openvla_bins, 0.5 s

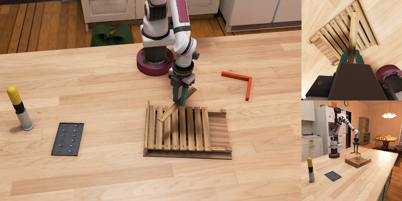R 101 0 1151, -1 68 73, -76 -48 43, 22. Camera 995, 0 -68 -74

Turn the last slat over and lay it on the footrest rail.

181 144 128 129 81 76 63
